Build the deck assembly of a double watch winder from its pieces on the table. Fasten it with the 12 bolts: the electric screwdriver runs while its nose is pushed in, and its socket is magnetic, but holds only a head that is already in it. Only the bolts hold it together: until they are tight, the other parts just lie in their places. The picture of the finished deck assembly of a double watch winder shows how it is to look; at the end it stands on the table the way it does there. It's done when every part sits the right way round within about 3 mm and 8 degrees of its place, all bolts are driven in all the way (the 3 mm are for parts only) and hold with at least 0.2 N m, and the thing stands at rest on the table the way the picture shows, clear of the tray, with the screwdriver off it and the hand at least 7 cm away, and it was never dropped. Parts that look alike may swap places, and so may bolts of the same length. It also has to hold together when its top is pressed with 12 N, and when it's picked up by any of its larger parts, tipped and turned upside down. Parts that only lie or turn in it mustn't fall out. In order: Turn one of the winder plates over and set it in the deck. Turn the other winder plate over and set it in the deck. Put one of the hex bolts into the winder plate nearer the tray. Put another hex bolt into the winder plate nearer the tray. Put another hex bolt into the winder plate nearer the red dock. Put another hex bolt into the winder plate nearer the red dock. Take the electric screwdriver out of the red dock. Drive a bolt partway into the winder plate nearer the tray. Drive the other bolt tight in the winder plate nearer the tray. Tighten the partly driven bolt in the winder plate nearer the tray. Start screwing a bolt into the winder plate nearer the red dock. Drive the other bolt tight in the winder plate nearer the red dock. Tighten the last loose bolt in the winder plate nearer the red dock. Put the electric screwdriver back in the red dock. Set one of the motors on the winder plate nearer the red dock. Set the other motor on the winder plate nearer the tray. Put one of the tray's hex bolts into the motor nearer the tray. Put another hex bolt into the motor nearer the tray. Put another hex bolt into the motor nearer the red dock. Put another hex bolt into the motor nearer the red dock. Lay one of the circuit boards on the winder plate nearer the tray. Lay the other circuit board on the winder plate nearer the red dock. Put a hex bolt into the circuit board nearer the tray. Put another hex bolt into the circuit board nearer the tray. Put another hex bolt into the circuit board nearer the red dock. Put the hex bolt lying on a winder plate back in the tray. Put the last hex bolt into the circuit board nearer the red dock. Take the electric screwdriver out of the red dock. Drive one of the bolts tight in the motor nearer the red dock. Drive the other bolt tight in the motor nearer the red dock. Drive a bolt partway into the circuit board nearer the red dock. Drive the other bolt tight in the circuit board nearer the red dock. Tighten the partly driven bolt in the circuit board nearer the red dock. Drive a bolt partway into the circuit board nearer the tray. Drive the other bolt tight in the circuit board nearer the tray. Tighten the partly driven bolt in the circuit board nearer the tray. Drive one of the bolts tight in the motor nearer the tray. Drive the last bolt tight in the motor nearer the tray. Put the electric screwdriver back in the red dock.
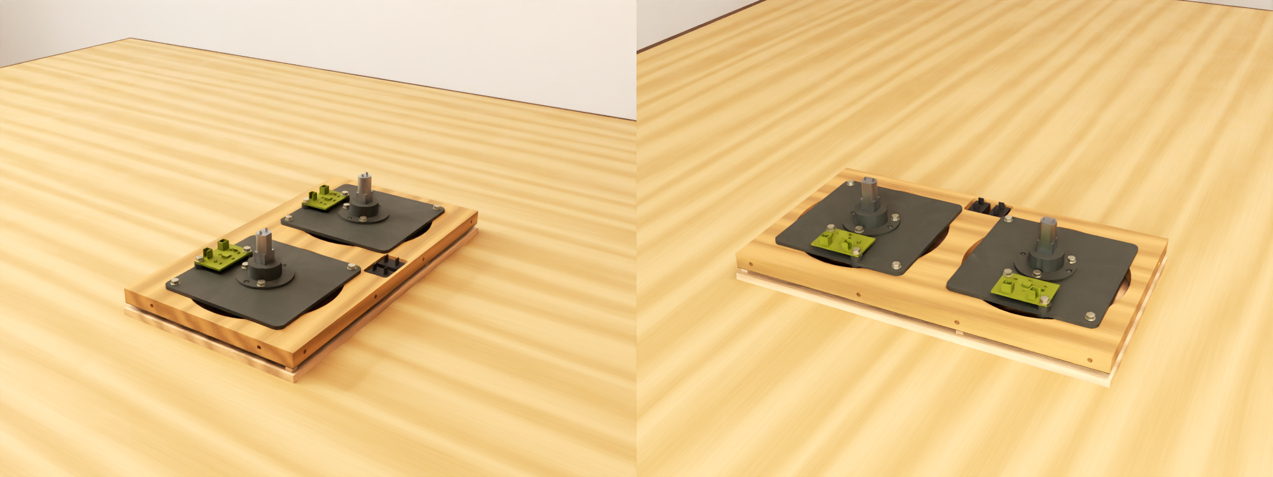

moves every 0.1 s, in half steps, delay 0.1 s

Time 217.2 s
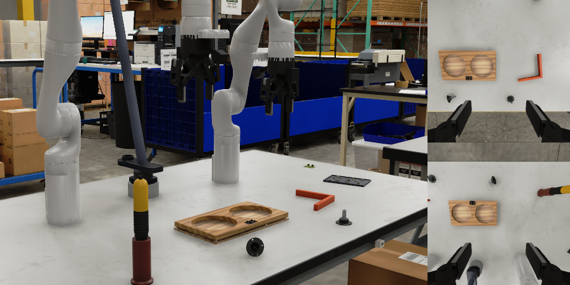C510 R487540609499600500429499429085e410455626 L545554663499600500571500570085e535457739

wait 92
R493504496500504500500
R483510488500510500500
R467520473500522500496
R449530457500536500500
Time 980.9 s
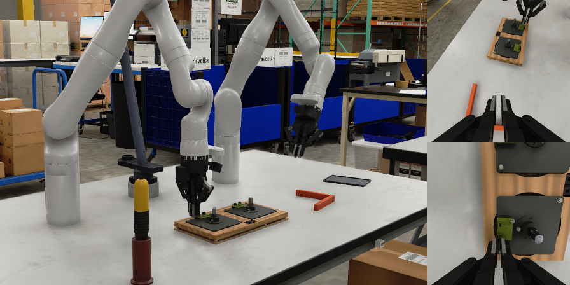C510 R485617631501600500570499429005e452470656 L564590699470581449414500551008e552460765

hold
hold
hold
hold
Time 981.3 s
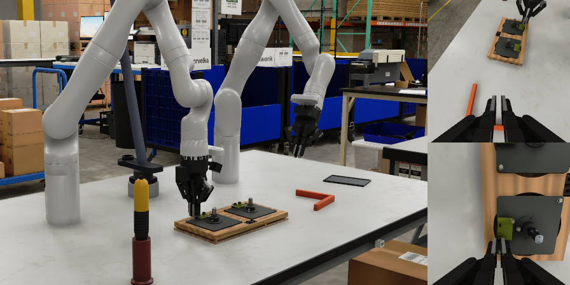C510 R485617631501600500570499429005e452470656 L564590699470581449414500551008e552460765

hold
hold
hold
hold
R500502500500502500514
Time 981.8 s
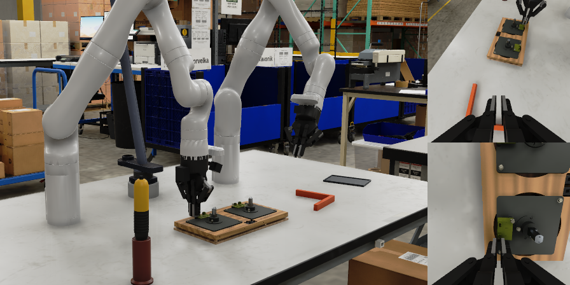C510 R485617631501600500570499429005e452470656 L564590699470581449414500551008e552460765

R500502500500502500505
hold
hold
R500498500
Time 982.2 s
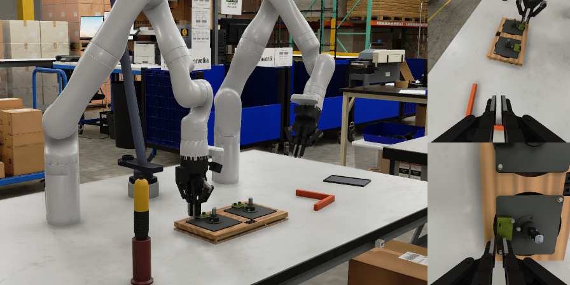C510 R485618631501600500570499428011e452470656 L564590699470581449414500551008e552460765

R500492500
R500480500
R497464500
R492450494501500499505
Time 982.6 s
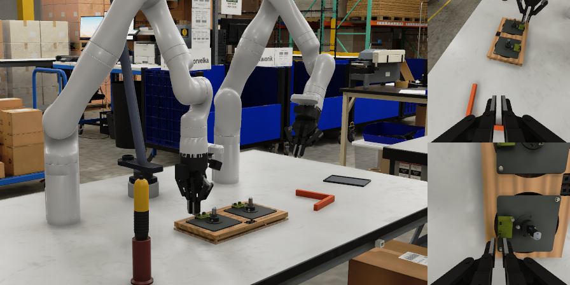C510 R484613631501600500570499428011e448468656 L564590699470581449414500551008e552460765

R479448484502504496500
R462456467503508492508
R439470453508512488500
R431480444508514485506
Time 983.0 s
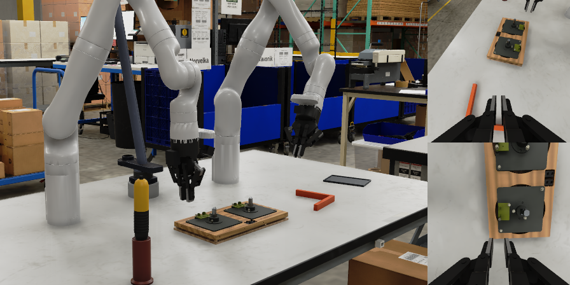C510 R476604625507600502566497425019e434460650 L564590699470580449414500551008e552460765

R437486447508514485500
R448488450508512485505
R455490452506510486500
R459490450505510487500
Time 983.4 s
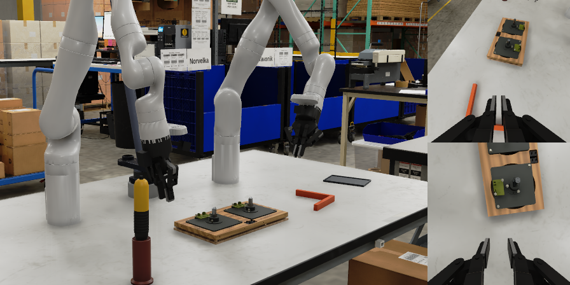C510 R464601614519598507558494419030e422456639 L564590699470580449414500551008e552460765

R464490452505510487506
R464490452508510488500
R466488449506510486500
R468488448506510486506
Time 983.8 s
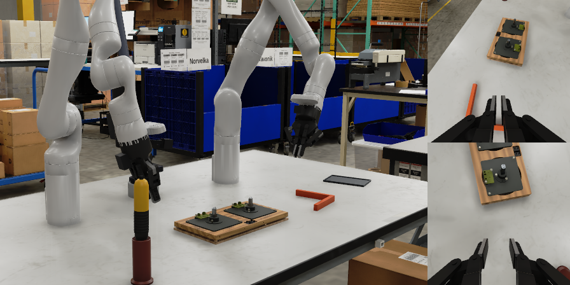C510 R457599603530595509551492414036e416455632 L564590699470581449414500551008e552460765

R468488445508510485500
R467488438509510483500
R467488429511512479506
R467486421512512478500
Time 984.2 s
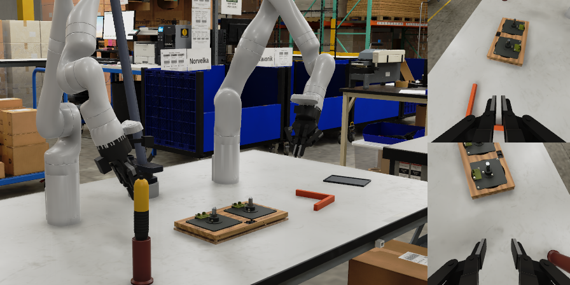C510 R450596590543590512543492410049e416457622 L564590699470581449414500551008e552460765

R469484414512512475505
R472482408514512474500
R475482406514510471500
R481480403515510469500
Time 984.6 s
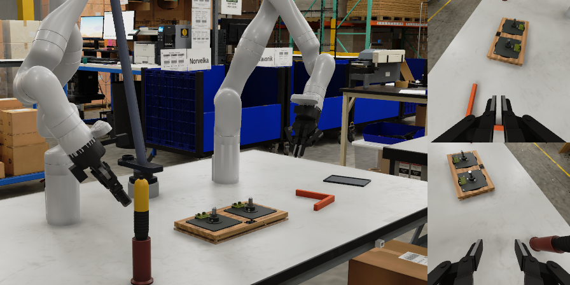C510 R444592571560579515534492406054e415464600 L564590699470581449414500551008e552460765

R486482403515510469500
R492484401515508469500
R498484404515506469504
R503484412515504469500
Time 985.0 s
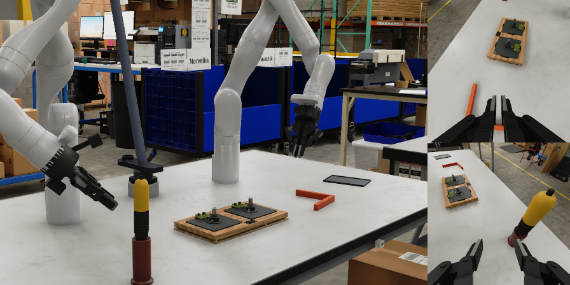C510 R442587548578560519527496404058e408478578 L564590699470581449414500551008e552460765

R508490430514504474500e474566425
R517502457511504482497
R526510481505502490500
R524510497
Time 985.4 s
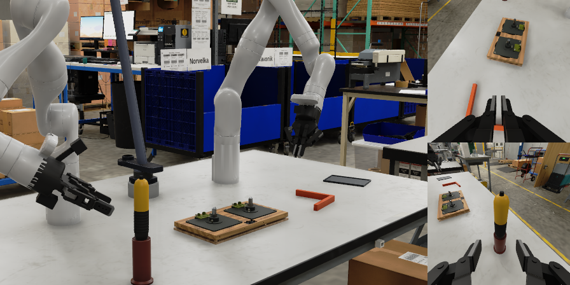C510 R444587540584551521525499403057e405488567 L564590699470581449414500551008e552460765

R517508501
R508504503501500499500
hold
hold
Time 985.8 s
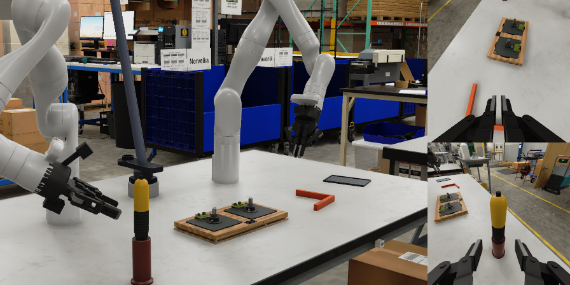C510 R446588540584550521525499403055e406489566 L564590699470581449414500551008e552460765

hold
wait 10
R504502502
R508504503
R520510506
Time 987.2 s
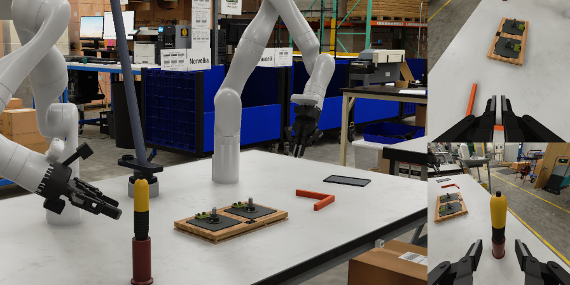C510 R447588540584550521525499403055e406489566 L564590699470581449414500551008e552460765

R529518508
R535522508
R534522507
R534520507
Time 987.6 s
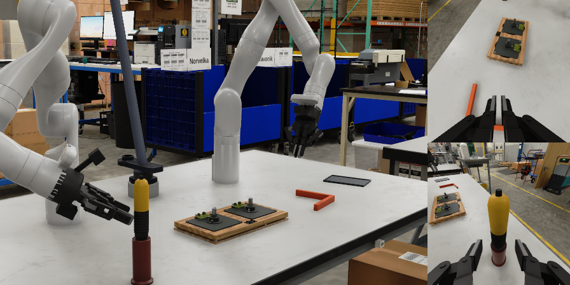C510 R454593542584550521525499403055e410490566 L564590699470581449414500551008e552460765

R531518510
R524514508
R517510506
R511506503
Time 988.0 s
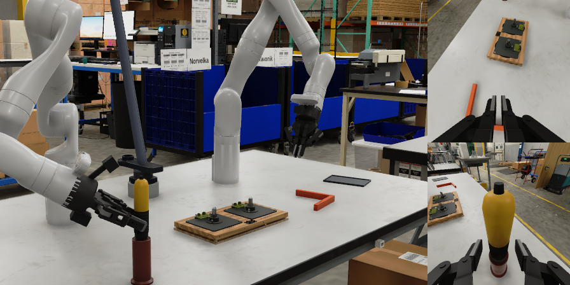C510 R460596543584549521525499403055e413491565 L564590699470581449414500551008e552460765

R507506502
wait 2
R500500500500500500460
R500500500500500500460
R500500500500500500460
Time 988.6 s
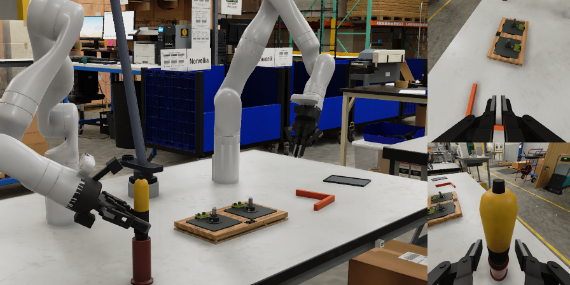C510 R460597544584550521525499403055e413492565 L564590699470581449414500551008e552460765

hold
R500500500500500500461
hold
hold
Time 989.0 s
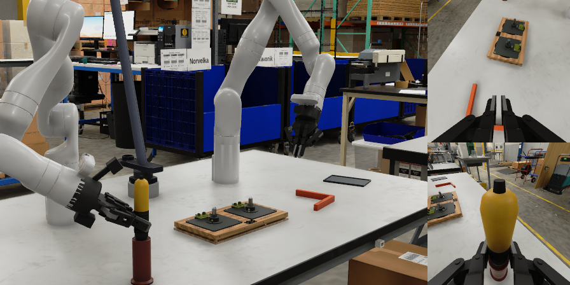C510 R460597544584550521525500403030e413492565 L564590699470581449414500551008e552460765

hold
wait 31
R500498497 L495502494503496503500
R500494497 L486504483507490504500
R500486497 L476508465512484508500
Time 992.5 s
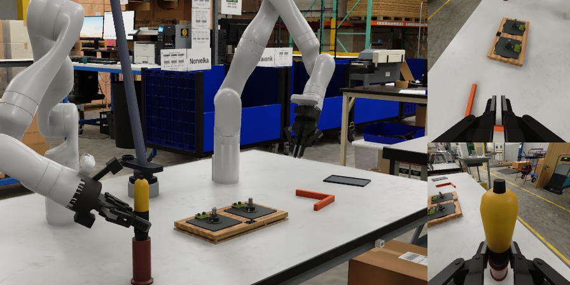C510 R460596544584550521525500403030e413492565 L563590697470581450412498548008e552460764

R501474499 L469512452517476509500e482492448
R500464500 L461516446519470512500e476492433
R500458503 L461514446519470512500e471494431
R499452501 L466512449518472511500e468496437
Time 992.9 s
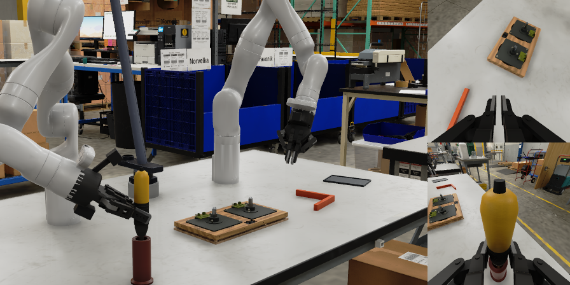C510 R460590543584550521524499403030e413487569 L555594686472585455405484528008e548459751

R501448501 L468512451517474509500e468498439
R501446501 L466512452517474509503e468500442
R500446500 L465512451517472506503e467500444
R500442500 L465514451517472506503e462502442
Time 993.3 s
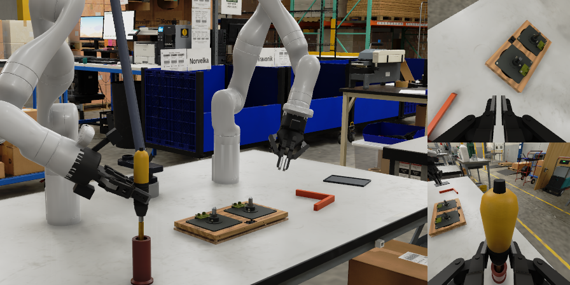C510 R460579544584550521524499403030e412481576 L548596675475589461403475506011e541459738

R501444501500498500500 L465514451515474508496e461506441
R507456513499496501500 L466512452515474508500e457506442
R509468522499492501500 L466510452515474505500e451508444
R513472526500490500500 L465512453515472505500e448510444
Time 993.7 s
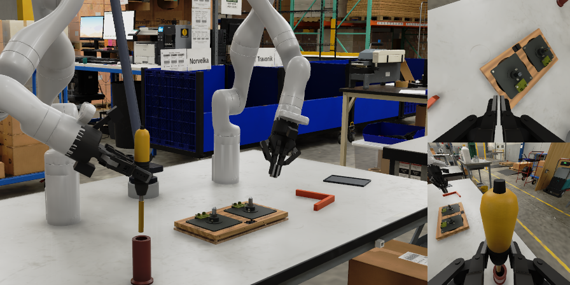C510 R462569546583551523527499404030e412475582 L541599665477592467406470484005e532461725

R517484536499486501500 L465512453515472505500e445512444
R522496548497482503500 L465512453515472505500e440516444
R526504552498480504500 L466512452515472505500e436520442
R524506555500480503500 L464512449515470505500e431524441
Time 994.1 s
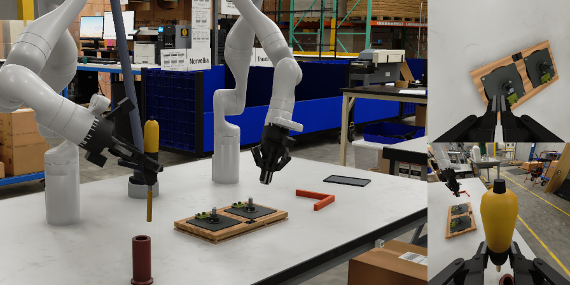C510 R466568555579553532539498408030e415473586 L533601655479594473413469460005e520464713

R526508560500478503500 L464514449515470505500e426530441
R527510562499478501500 L462516448515470502500e423536441
R533510568499474501500 L468520451514472503500
R540510578500470503500 L470528456511476503500
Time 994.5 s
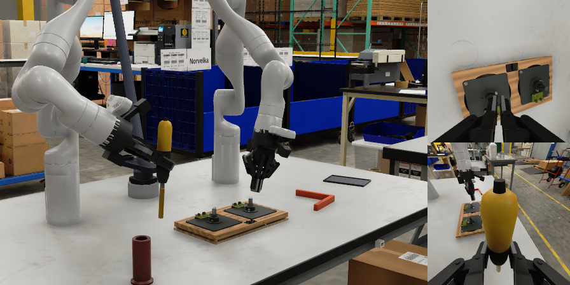C510 R472570569572554544554498416030e419472589 L525605644481596480426473439005e505471701

R543512591500464503500 L483538472508484500500
R541514593500464503500 L488544487503494500500
R539514592501466501500 L497538497
R542514592501466499500e549510517 L499528499
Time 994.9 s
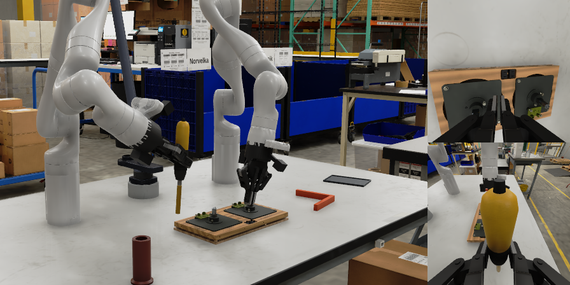C510 R482573591555555563576499435030e427473593 L522614640482597482430475433005e503477693

R545514589501464499500 L499514499
R545514589503464500500
R543514591504466499500
R542514589504466496500
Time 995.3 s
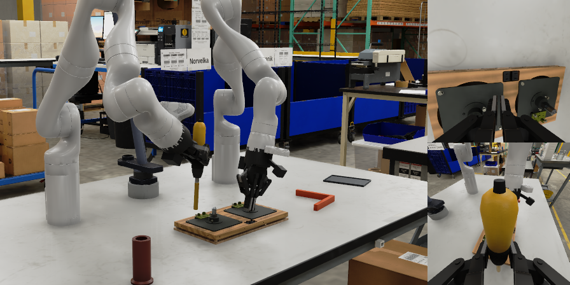C510 R491576608539553575589500454030e438476596 L523615640482597482430475433005e504478692

R538516579504470496500
R532522566506476497500
R520530545504484499500
R510534523501492499500
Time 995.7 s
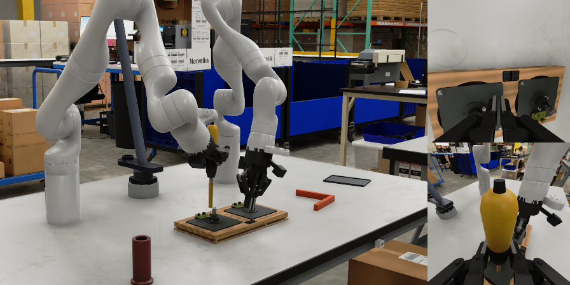C510 R497582622525550583596499472030e448482597 L523615640482597482430475433005e504478692

R505528506
R501518501500500500500
R500506500
hold
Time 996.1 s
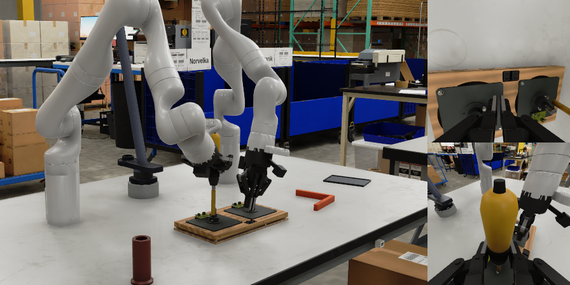C510 R498586623524550583596499473030e450484595 L523615640482597482430475433005e504478692

hold
hold
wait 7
R497502497503500497500 L500502500
R490506493506500495500 L500504500
